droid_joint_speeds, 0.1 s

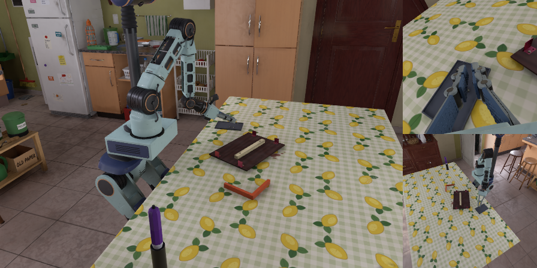R joints -69 40 3 140 32 -61 -1, 299 437 58, 65 57 -50, 65 -76 -2, 10. Torso joints 279. Base. Camera 677 -1083 726, -31 85 -43, 94 33 -3

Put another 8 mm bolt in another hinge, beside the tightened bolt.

[-0.01, 0.11, 0.01, -0.03, 0.00, -0.07, 0.03, 0.93, 0.001, 0.000, 0.000, 0.00]
